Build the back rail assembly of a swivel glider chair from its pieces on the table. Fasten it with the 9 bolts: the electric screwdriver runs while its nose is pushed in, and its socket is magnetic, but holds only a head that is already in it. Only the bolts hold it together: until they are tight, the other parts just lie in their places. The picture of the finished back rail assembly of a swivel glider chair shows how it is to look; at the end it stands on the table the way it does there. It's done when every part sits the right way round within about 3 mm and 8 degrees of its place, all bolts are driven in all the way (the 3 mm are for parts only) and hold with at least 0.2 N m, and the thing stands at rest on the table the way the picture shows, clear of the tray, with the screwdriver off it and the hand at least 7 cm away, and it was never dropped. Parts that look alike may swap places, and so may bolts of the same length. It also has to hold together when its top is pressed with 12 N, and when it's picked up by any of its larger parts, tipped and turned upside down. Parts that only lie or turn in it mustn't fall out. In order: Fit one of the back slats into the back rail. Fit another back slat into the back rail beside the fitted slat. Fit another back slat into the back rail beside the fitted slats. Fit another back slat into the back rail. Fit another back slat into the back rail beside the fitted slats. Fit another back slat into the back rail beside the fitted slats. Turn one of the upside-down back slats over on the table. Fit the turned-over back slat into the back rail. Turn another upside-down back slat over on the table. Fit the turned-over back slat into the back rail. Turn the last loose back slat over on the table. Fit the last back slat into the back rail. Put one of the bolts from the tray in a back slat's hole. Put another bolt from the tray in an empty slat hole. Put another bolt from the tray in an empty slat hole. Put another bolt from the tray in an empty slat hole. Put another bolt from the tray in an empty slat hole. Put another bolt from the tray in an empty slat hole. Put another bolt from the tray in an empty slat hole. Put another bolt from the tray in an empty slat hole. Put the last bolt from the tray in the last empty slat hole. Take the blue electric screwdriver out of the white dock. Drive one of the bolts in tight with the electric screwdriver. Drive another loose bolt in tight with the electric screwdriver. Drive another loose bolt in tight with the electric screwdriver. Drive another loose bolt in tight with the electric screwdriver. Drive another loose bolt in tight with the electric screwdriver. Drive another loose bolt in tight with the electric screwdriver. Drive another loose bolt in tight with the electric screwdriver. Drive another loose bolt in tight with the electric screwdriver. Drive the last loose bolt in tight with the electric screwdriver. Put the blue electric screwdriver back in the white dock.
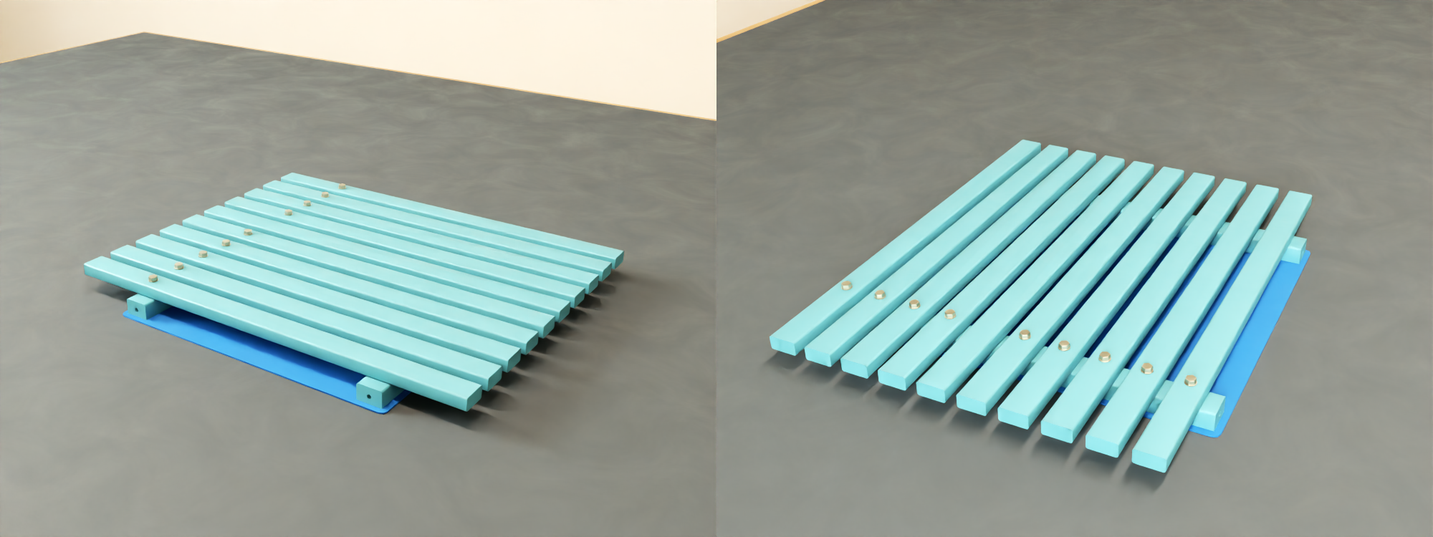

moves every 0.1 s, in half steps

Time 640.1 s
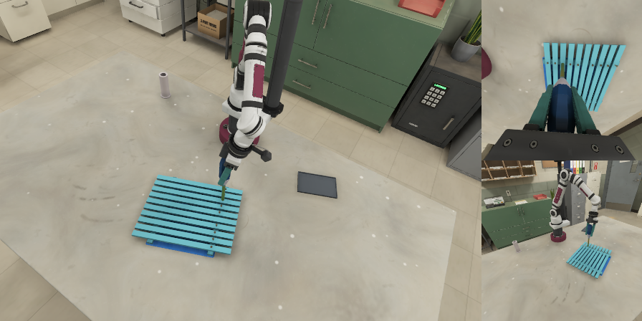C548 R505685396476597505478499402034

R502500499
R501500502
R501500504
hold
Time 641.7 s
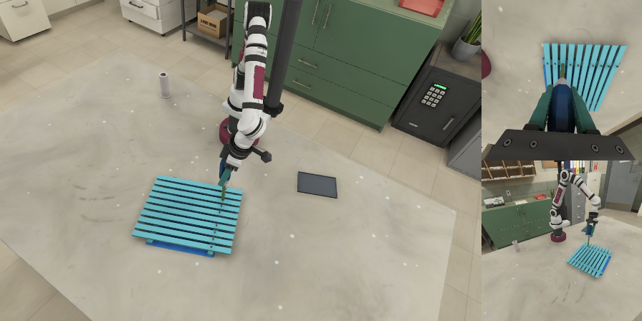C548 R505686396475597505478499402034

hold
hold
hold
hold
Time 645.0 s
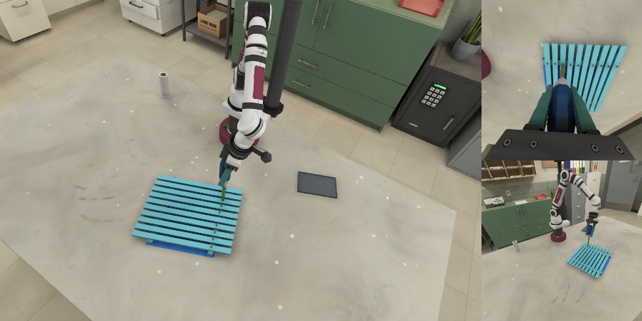C548 R505686396475597505478499402034

hold
hold
R498506501
hold
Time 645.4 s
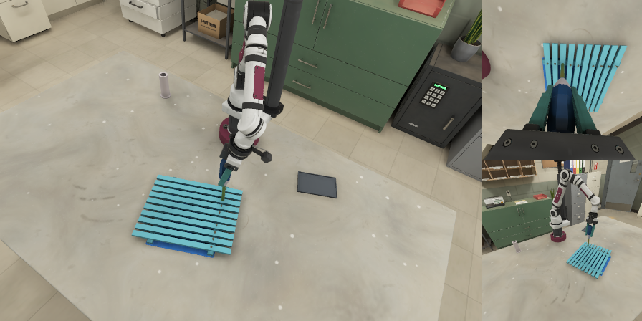C548 R505686396476597504478499402034

hold
R500506500
hold
hold
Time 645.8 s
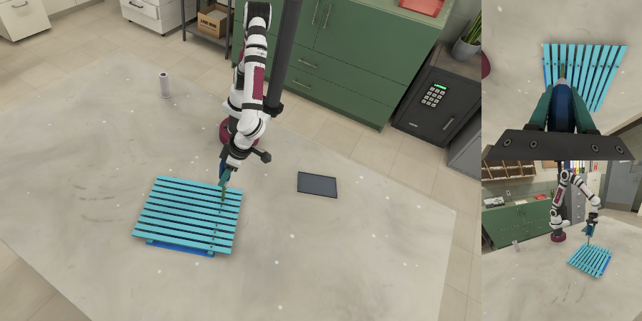C548 R505686396476597505478499402034

hold
hold
R500506500
hold
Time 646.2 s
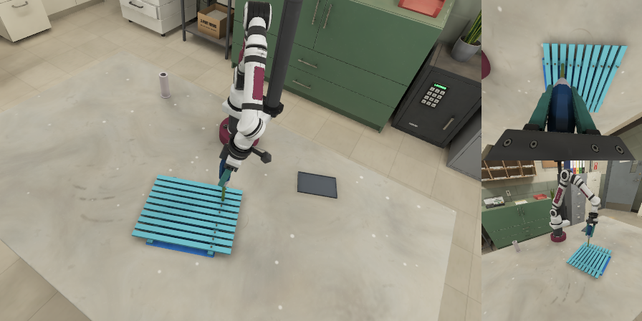C548 R505687396476597505478499402034

hold
hold
hold
hold
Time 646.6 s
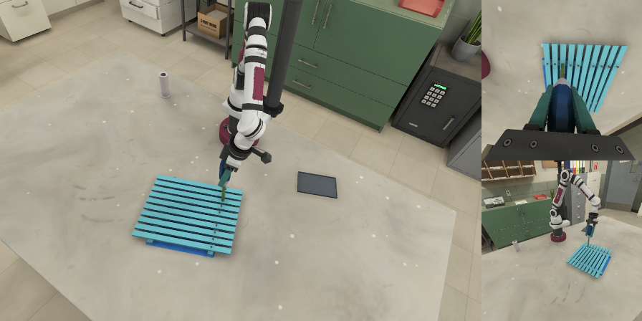C548 R505687396476597505478499402034

hold
R500506500
hold
hold
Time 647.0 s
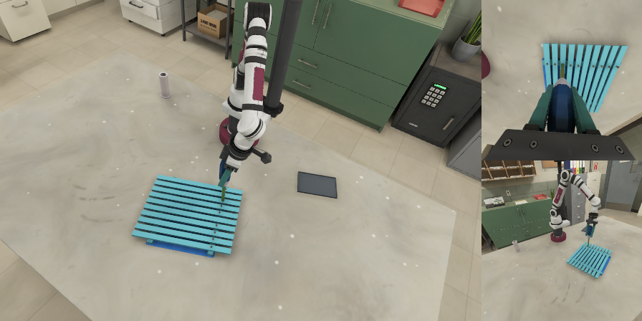C548 R505687396475597505478499402034

hold
hold
hold
R500506500
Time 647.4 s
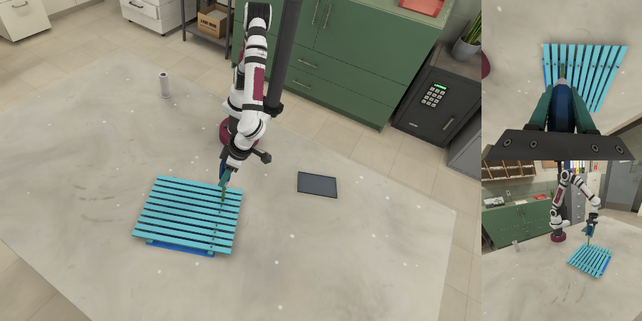C548 R505687396475597505478499402034

hold
hold
hold
hold
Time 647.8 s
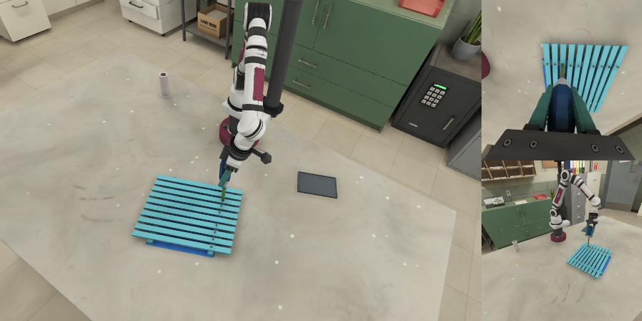C548 R505687396475597505478499402034

R498506501
hold
hold
hold
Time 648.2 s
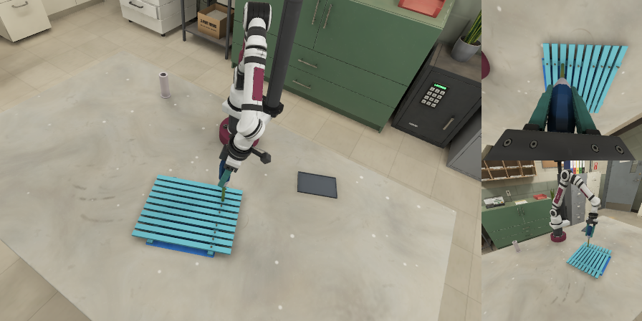C548 R505687396476597505478499402034

hold
R500506500
hold
hold
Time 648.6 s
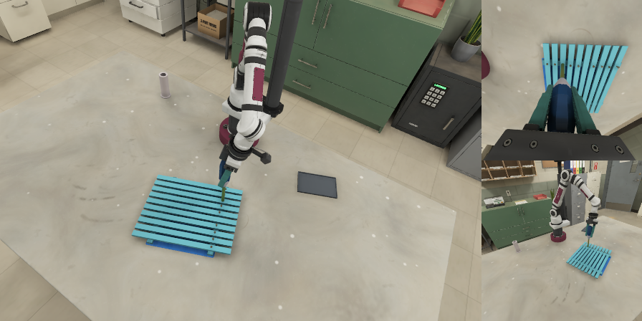C548 R505687396476597505478499402034

hold
hold
hold
hold
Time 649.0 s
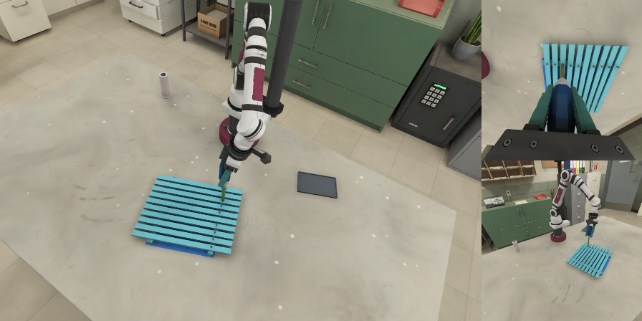C548 R505687396476597505478499402034

hold
hold
hold
hold
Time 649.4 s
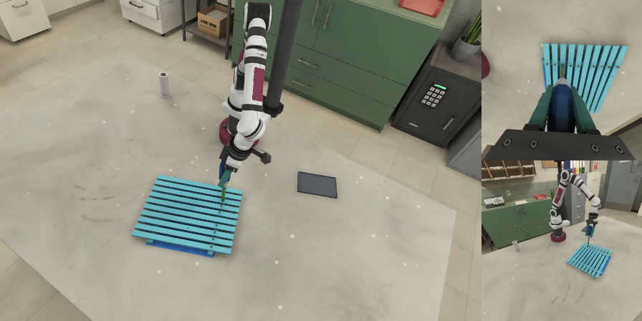C548 R505687396476597505478499402034

hold
hold
hold
hold
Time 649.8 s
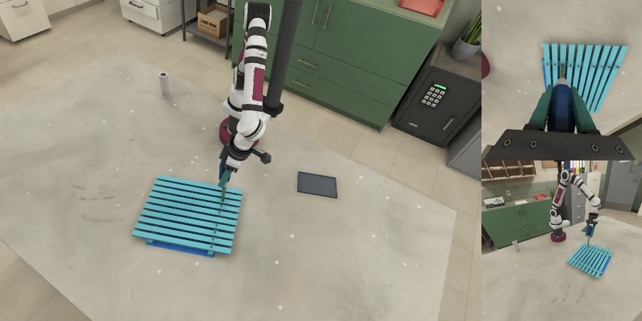C548 R505687396476597505478499402034

hold
hold
hold
hold
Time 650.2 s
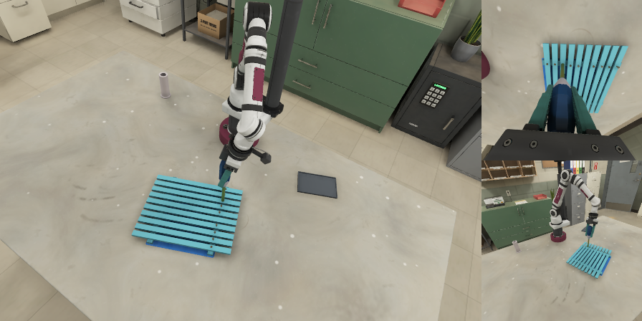C548 R505687396476597505478499402034

hold
hold
hold
hold
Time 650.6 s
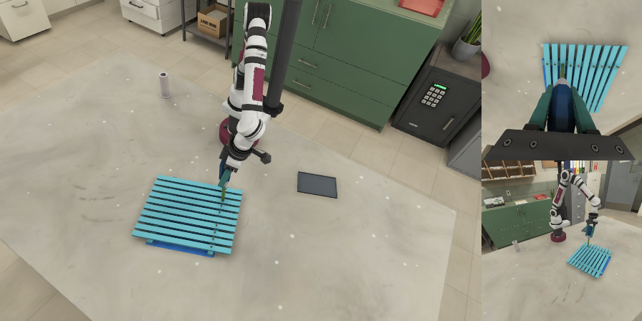C548 R505687396476597505478499402034

hold
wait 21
R500496500
R500488500
R499482498
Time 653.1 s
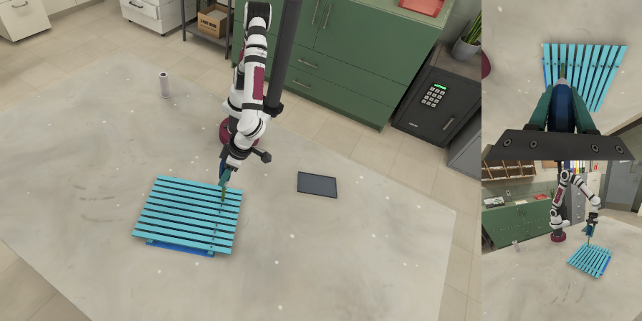C548 R505686396476597505478499402034

R498474494
R498480486
R495492478
R495498477
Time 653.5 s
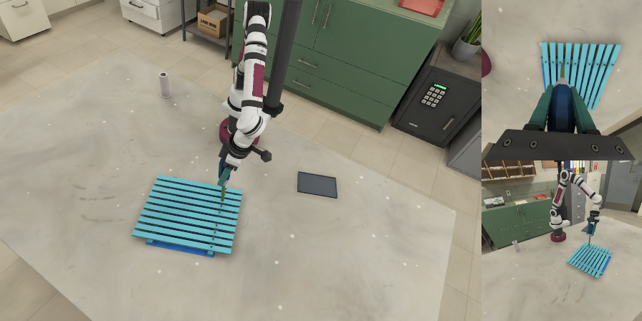C548 R504683393476597505478499403034

R495500478
R497500484
R500498492
R501498497
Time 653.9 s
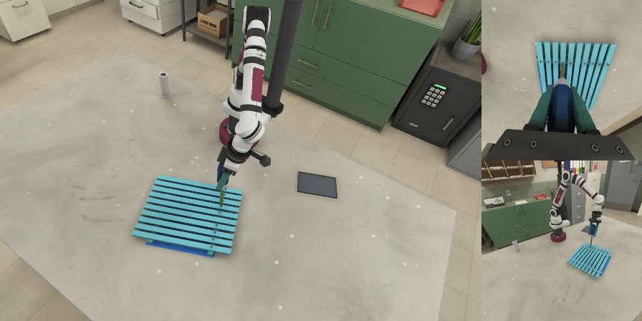C548 R504683390476597505478499402034

R502500499
R502504499
R499506498
R500506500
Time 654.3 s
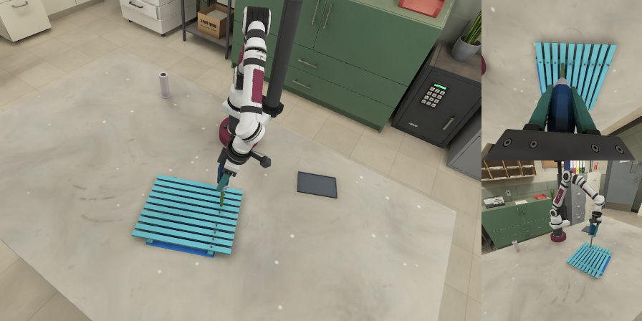C548 R504684389476597505478499402034

hold
R501502502
R500504500
hold
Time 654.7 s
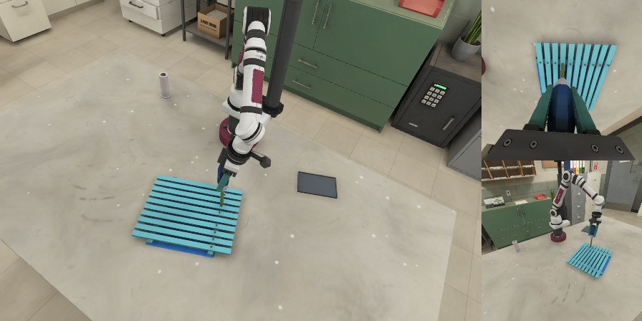C548 R504684390476597505478499402034

R500502500
hold
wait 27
R500502500500498500500
R500502500500484500500
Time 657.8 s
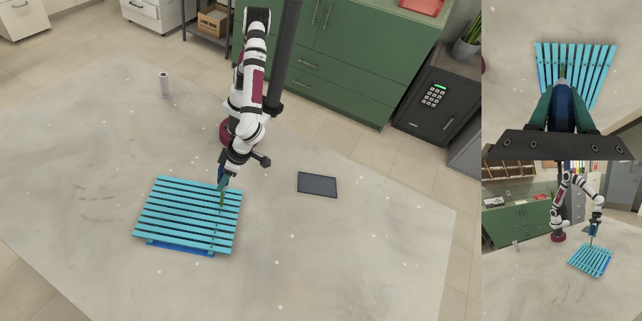C548 R504684389476597504480499402034

R499502498500470500500
R499502498500464500500
R499502498500462500500
R499502498500460500500
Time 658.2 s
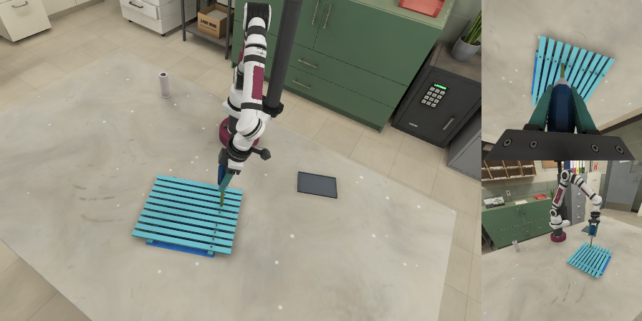C548 R504684389476597497507499400034

R499502498500464500500
R500502500500492500500
R500500500500522500500
R501502502500536500500
